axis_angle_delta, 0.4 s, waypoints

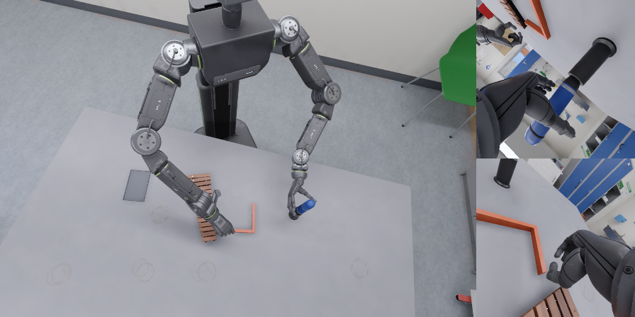R 620 -229 57, 12 7 -99, 89 44 14, 3, tips 14 28 90, 15 51 91, 5 37 62, -8 34 55, -17 33 50. L 669 89 144, 98 17 -10, -13 96 26, 81, tips 12 9 104, 18 -90 104, 3 -88 106, -11 -88 102, -23 -84 88. Base. Camera 757 -290 1137, -35 19 -92, 37 93 5

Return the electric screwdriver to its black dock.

right position: 0.0 0.0 0.0; rotation: -0.93 0.35 -0.12 0.1; gripper: 0.4; thumb: 0.0 0.0 0.0; index: -0.1 0.0 0.0; middle: 0.0 0.0 0.0; ring: 0.0 0.0 0.0; little: 0.0 0.0 0.0
left position: -4.3 -0.7 0.3; rotation: -0.29 0.51 -0.81 0.1; thumb: 0.0 0.0 0.0; index: 0.0 0.0 0.0; middle: 0.0 0.0 0.0; ring: 0.0 0.0 0.0; little: -0.1 -0.3 -0.2
base: 0.0 0.0 0.0
